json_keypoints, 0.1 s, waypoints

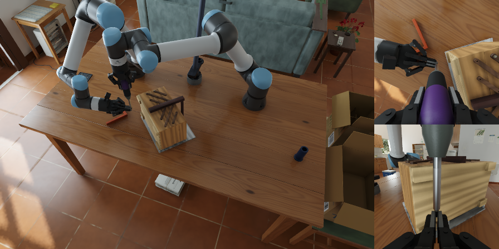R 466 -240 120, -25 96 -12, 97 26 0, 2. L 462 -217 301, 0 0 -100, -50 87 0, 35. Camera 1204 375 1169, -57 -20 -80, -34 94 0
{"right": {"points": [496.5, -355.4, 134.3, 455.5, -243.0, 120.1, 476.6, -237.4, 120.1]}, "left": {"points": [461.8, -217.0, 421.2, 447.7, -193.2, 301.2, 475.5, -241.2, 301.2]}}

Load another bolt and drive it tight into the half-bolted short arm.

{"right": {"points": [496.4, -355.4, 135.2, 456.2, -242.7, 121.6, 475.6, -237.6, 121.6]}, "left": {"points": [461.8, -217.1, 417.3, 450.1, -197.4, 297.3, 473.1, -236.9, 297.3]}}
